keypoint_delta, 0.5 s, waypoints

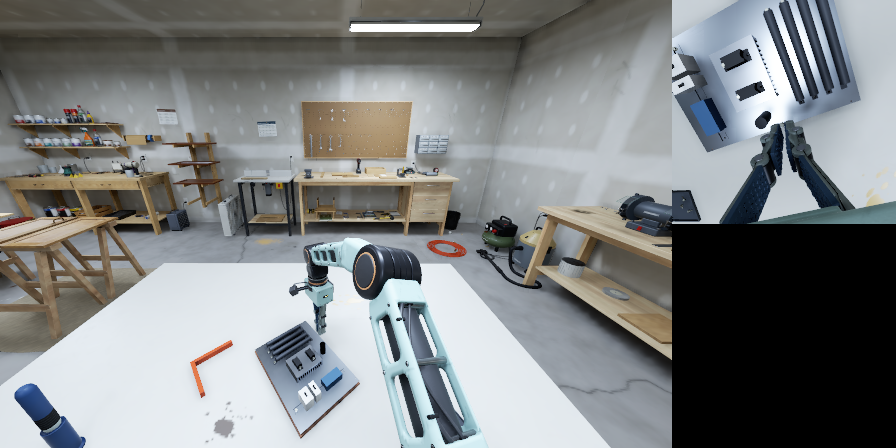R -54 631 595, 3 100 -9, -54 9 84, 6. Base. Camera 721, 0 37 93, 100 0 0

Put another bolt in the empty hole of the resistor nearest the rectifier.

R483525511485503523488498511
